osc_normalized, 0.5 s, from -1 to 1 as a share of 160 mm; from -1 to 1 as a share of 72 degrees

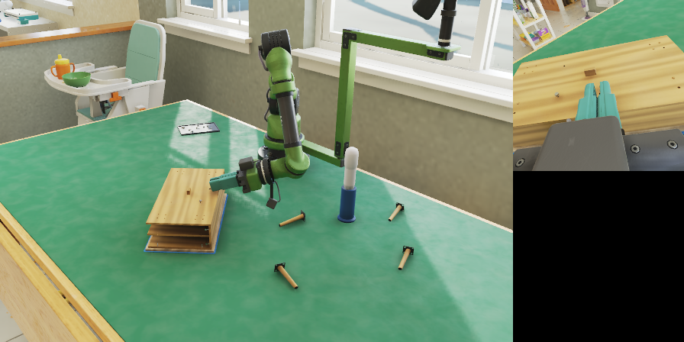R 374 132 99, 70 -66 -28, -69 -72 0, 6. Camera 1105 1139 717, -59 -68 -42, -76 66 0

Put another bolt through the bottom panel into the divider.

[0.096, -0.052, 0.268, 0.318, -0.013, -0.097, 1.00]
